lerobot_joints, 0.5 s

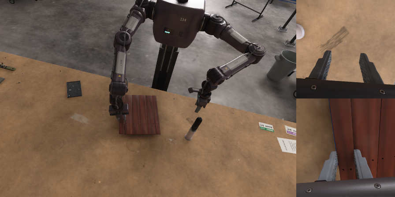R joints 77 12 -105 29 -69 18 94, 623 -186 54, -4 15 -99, -27 95 16, 28. L joints 85 55 -98 103 -79 -5 48, 456 260 140, 0 0 -100, -100 0 0, 49. Torso joints 762. Base. Camera 1227 -8 1038, -64 -4 -77, -21 97 12
{"right_j1.pos": 77.0, "right_j2.pos": 11.9, "right_j3.pos": -105.3, "right_j4.pos": 29.0, "right_j5.pos": -69.2, "right_j6.pos": 18.1, "right_j7.pos": 94.4, "right_grip.pos": 26, "left_j1.pos": 85.0, "left_j2.pos": 55.5, "left_j3.pos": -98.0, "left_j4.pos": 103.4, "left_j5.pos": -78.7, "left_j6.pos": -5.5, "left_j7.pos": 48.0, "left_grip.pos": 44, "t1.pos": 761.7, "forward.pos": 0.0, "left.pos": 0.0, "turn_left.pos": 0.0}

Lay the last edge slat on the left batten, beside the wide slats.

{"right_j1.pos": 76.0, "right_j2.pos": 8.9, "right_j3.pos": -107.6, "right_j4.pos": 24.0, "right_j5.pos": -69.2, "right_j6.pos": 20.6, "right_j7.pos": 93.4, "right_grip.pos": 20, "left_j1.pos": 85.0, "left_j2.pos": 55.5, "left_j3.pos": -98.0, "left_j4.pos": 103.3, "left_j5.pos": -78.7, "left_j6.pos": -5.4, "left_j7.pos": 47.9, "left_grip.pos": 44, "t1.pos": 761.7, "forward.pos": 0.0, "left.pos": 0.2, "turn_left.pos": 0.0}
